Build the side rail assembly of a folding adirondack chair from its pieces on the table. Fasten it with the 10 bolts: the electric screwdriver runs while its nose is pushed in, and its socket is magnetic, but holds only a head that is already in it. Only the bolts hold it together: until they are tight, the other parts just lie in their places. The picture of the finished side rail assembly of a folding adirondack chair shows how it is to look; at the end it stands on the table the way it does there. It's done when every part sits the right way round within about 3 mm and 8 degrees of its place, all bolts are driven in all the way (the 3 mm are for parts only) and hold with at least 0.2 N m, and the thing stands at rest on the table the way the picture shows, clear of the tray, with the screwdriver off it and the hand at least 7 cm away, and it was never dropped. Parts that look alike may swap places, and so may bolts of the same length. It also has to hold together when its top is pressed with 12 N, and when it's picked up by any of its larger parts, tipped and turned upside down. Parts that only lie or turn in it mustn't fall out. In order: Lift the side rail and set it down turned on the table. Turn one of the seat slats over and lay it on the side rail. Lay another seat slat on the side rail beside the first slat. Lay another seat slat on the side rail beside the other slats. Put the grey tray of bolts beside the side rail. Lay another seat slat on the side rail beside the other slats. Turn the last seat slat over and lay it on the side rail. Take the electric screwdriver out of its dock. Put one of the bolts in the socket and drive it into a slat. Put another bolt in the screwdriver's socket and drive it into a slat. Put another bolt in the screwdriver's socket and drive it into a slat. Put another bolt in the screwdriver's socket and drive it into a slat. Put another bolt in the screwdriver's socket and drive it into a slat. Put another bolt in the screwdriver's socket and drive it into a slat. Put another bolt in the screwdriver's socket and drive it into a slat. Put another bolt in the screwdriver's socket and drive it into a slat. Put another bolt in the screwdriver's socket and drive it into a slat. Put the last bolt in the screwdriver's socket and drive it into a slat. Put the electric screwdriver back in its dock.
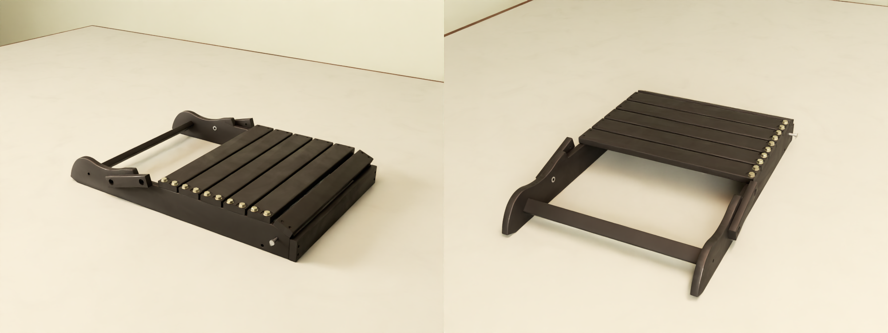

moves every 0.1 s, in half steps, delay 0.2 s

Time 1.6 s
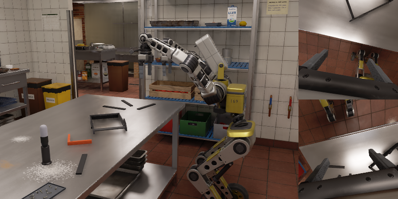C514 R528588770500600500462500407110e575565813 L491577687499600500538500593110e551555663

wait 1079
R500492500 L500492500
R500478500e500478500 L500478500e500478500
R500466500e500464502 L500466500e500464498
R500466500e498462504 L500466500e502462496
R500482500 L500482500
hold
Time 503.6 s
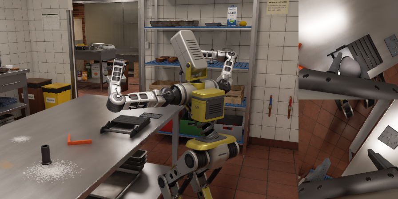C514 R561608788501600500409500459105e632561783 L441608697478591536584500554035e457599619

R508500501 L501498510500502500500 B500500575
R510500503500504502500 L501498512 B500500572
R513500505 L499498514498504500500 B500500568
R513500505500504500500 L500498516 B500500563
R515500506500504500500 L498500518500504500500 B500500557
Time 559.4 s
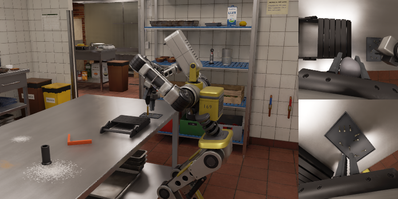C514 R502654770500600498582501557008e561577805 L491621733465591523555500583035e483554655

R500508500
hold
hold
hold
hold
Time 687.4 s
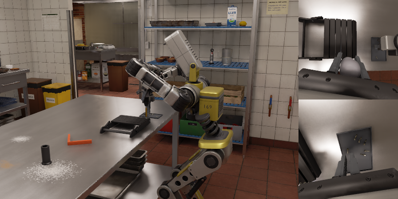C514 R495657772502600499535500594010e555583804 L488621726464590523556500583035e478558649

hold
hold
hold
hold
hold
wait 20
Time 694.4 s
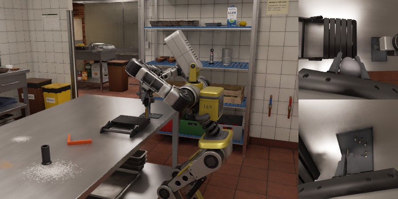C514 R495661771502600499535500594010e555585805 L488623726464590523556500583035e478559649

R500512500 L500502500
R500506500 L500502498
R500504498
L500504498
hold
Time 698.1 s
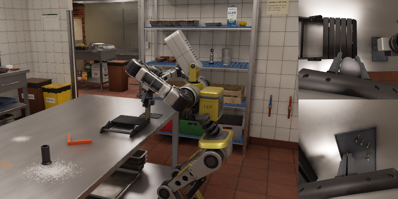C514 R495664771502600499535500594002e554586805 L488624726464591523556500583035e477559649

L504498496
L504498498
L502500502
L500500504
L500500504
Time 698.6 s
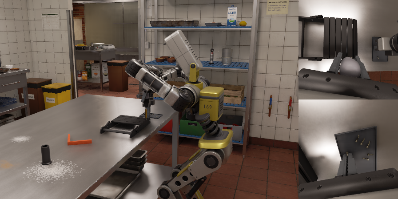C514 R495664771502600500535500594002e554586805 L488624725464590523556500583035e477559649

hold
L500498500
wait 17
R500496500 L500500500
R500488500
R496474496496494504500 L502502500
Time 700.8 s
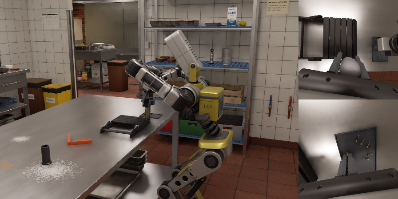C514 R495664771502600499535500594002e554586805 L488624726464590523556500583035e477559649

R489462491491484509500e517486504
R480458482484470518500 L502502500
R475462473475456527500 L500502500
R470468465467442534500 L500502500
R464468462464434540500 L500500500
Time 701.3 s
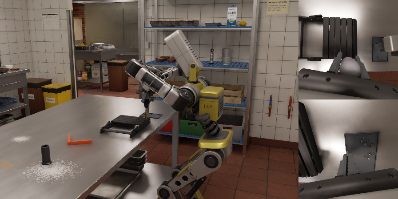C514 R491655767491599487514514598002e559585806 L488625726464590523556500583035e477559650

R462470460467432546500 L500500498
R464474460469436550500 L500502500
R463482458472440557500
R463488456475444563500 L500500500
R465492453477448567500
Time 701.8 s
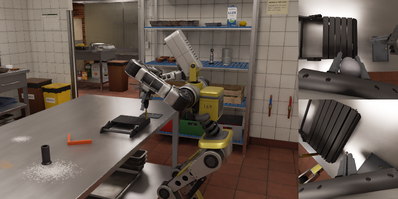C514 R481648757471581449448532579002e565596810 L488625726464590523556500583035e477559650

R464492449479454567500
R462494446482462558500 L500500500
R459498440487472544500e462544484
R459506438493482527500
R462512442497492512500
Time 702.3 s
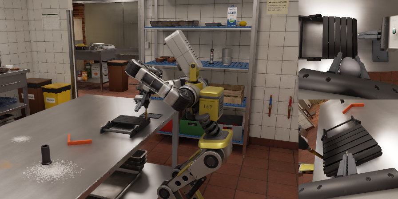C514 R471646743460550423413505548002e561611808 L488625726465591523556500583035e477560650

R473518453
R484520463
R491518477
R495512488
R498506496
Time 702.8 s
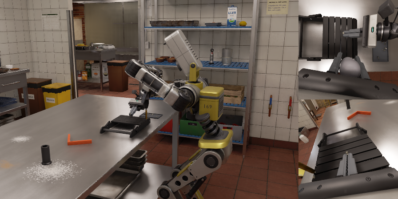C514 R465650731460547421411500545002e552615804 L488625726465591523556500583035e477560650

hold
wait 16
L500502500
L500506500
L500510500
L500510500
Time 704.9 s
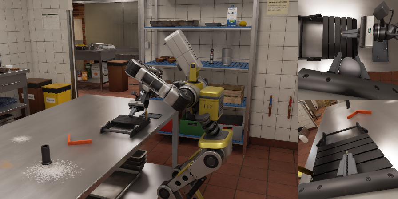C514 R464651731460547421411500545002e551615803 L488625726465590523556500583035e477560650

hold
hold
hold
hold
Le490516503
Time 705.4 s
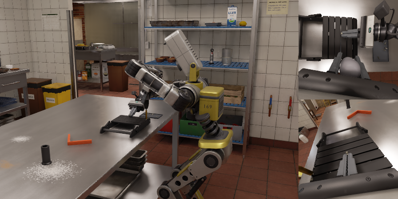C514 R464651731460547421411500545002e551615803 L488626726464590523556500583035e477560650

L498510500
hold
L498510500
hold
R500504500 L500510500
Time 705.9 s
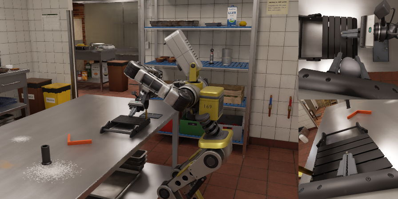C514 R464651731460547421411500545002e551615803 L488626726464590523556500583035e475562650

R500506500 L500512500
R500508502
R498508502
R498506502
R498506500 L498512500
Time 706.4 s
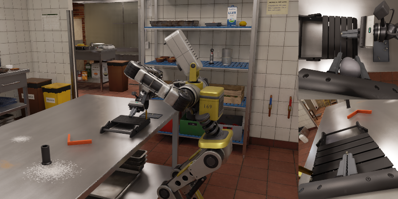C514 R465652731460547421411500545002e552616803 L489627726464590523556501583035e475562650

R500508500
L498512500
R500508502
hold
hold
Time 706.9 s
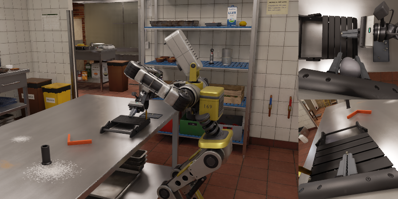C514 R464652731460546421411500545002e552617803 L489627726464590523556501583035e475562650

hold
hold
hold
L498512500
hold
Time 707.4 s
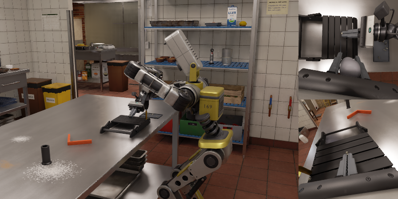C514 R464652731460546421411500545002e552617803 L489627726464590523556500583035e475562651

hold
hold
hold
hold
hold
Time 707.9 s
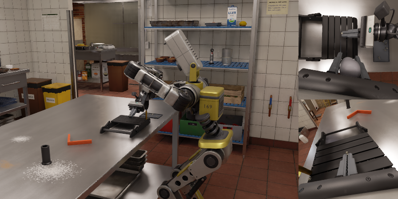C514 R464652731460546421411500545002e552617803 L489627726464590523556500583035e475562651

hold
hold
L498512500
hold
hold
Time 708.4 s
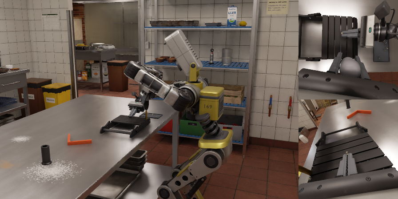C514 R464652731460546421411500545002e552617803 L488627726464590523556500583035e475562651

hold
hold
L498512500
hold
L498514500
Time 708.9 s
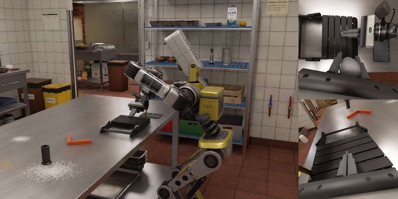C514 R464652731460546421411500545002e552617803 L488627726464590523556500583035e475562651

hold
hold
hold
hold
hold
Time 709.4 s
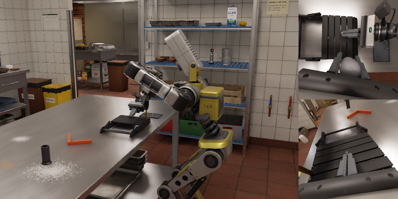C514 R464652731460546421411500545002e552617803 L488628726464590523556500583035e475562651

L500512500
hold
hold
hold
hold
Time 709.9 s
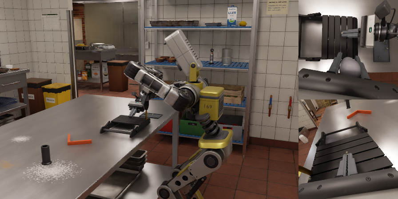C514 R464652731460546421411500545002e552617803 L489628726464590524556500583035e475562651

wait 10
L498510500
L498508500
L498504498
L498498498
L498490498
L498484498
R500508500502500500500 L492472499502500500500
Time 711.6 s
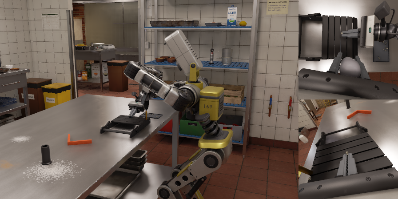C514 R464652731460546421411500545002e552617803 L488627726464590524556500583035e475562650

L484466498504500498500
L472472497508500495500
L459478494513500495500
L447486490517500492500
L438492486521500490500
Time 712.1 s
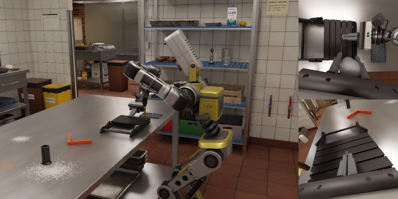C514 R464652731460546421411500545002e552617803 L484620725467590527556495583035e474563643

L432496487523498489500e484536429
L430498489523498489500
L433500491521500490500
L435502491519500490500
L447502494517500492500
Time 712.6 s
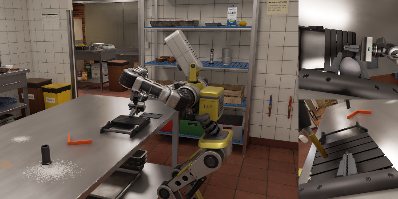C514 R464652731460546421411500545002e552617803 L467619722475586545554474580035e469573625

L461502496513500495500
L476502499508500497500
L486502499504500498500
hold
L498498500502500500500
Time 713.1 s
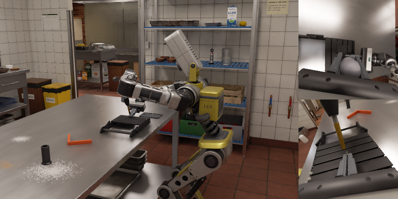C514 R464652731460546421411500545002e552617803 L456620721480581554552462576035e468580619

hold
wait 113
L500500500
L500502500
L500506502
L501510506
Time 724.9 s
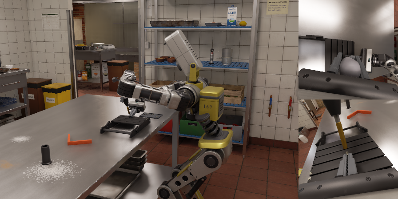C514 R464652731460546421411500545002e552617803 L456620721480581555552461576035e468580619

L501510506
L500508504
L500506504
L502504504
L502506502
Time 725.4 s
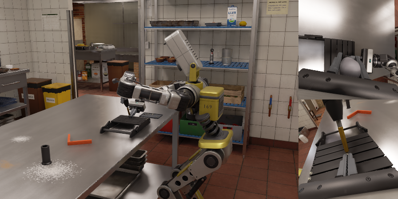C514 R464652731460546421411500545002e552617803 L456622722480581555552461576035e468581620

L502508502
L502508502500500498500
L502510504
hold
L502510504
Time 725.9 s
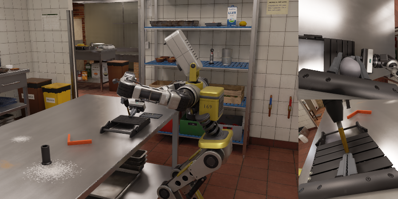C514 R464652731460546421411500545002e552617803 L456623722480581555552461576035e468581620

L502512502
hold
L500508502
hold
L500506502
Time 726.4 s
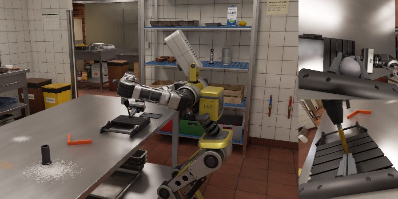C514 R464652731460546421411500545002e552617803 L456624723480581555552461576035e467581620

L500504502
L500502500
L498500500
hold
hold
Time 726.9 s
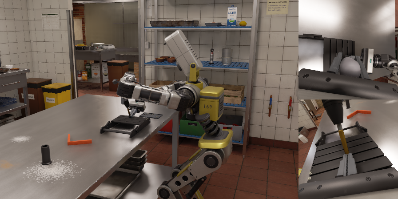C514 R464652731460546421411500545001e552617803 L456623723480581555552461576035e467581620

L500500500
hold
hold
hold
hold
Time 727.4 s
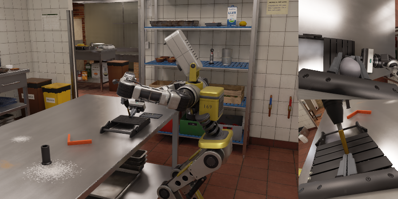C514 R464652731460546421411500545001e552617803 L456623723480581555552461576035e467581620

hold
hold
hold
hold
hold
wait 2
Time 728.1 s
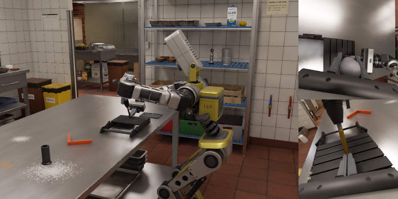C514 R464652731460546421411500545001e552617803 L456624723480581555552461576035e467581620

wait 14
R500508500500500498514
R502508500500500498512
hold
R502508498
hold
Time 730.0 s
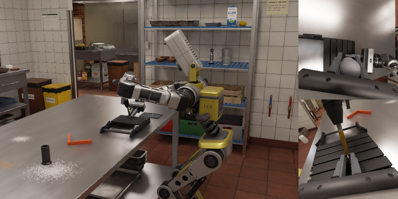C514 R464652731460546421411500545013e552617803 L456624723480581555552461576035e467581620

hold
R502506502
R502504504
R505502506
R507494511502500500500 L500496498
R512486519
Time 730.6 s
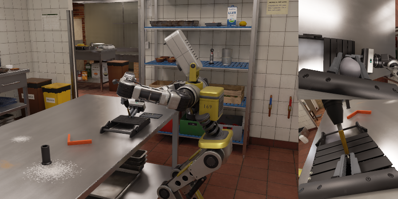C514 R464652732460546421411500545013e552617804 L456624723480581555552461576035e467581620

R518480532 L508494497498500502500
R527480545500500500496 L516494498494500503500
R539480560502500496500 L532492501488500505500e504470520
R547482567505504489500 L548494501483500508500
R556488570514510478500 L562492499479500510500
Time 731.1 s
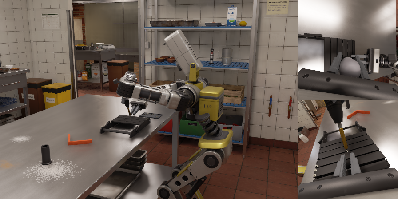C514 R469648740460547421411500545008e561614807 L458623722479582553552464577035e468578622

R562496570522518463500 L568492499477500511500
R565504561531528448500 L572488500475500513500
R570512551540538437500 L572490500475500513500
R575516542546546437500e512438501 L566494499479500510500e526454558
R580514534550552442500 L556498500483500508500
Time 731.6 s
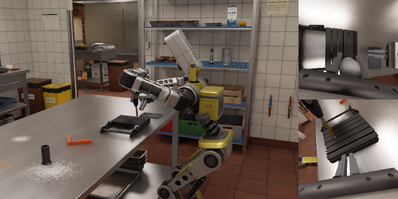C514 R485647757467572439423517561008e573601811 L475620722470589535555486582035e471566636

R582512531553554448500 L540500500487500505500
R578512530553552454500 L524500501490500503500
R563520525544544463500 L512502501
R548526517533532472500
R529530511518518484500
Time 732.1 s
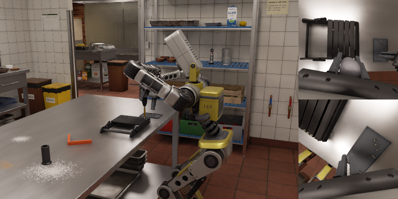C514 R506650766492599488468509594008e571590810 L486620722464591523555501583035e476560645

R515528504509508493500
R504520502
hold
hold
R500500500
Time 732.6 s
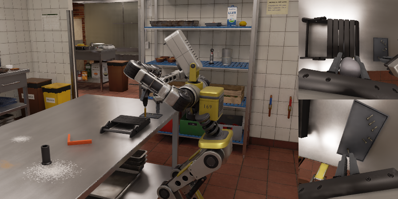C514 R511657768501600501481500598008e568590810 L487621722465591523555500583035e476560645

hold
hold
hold
hold
hold
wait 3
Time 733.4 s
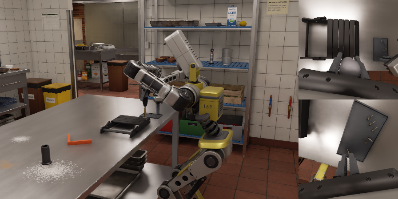C514 R511657768501600500480500598008e568590810 L487621722465591523555500583035e476560645

hold
hold
hold
hold
hold
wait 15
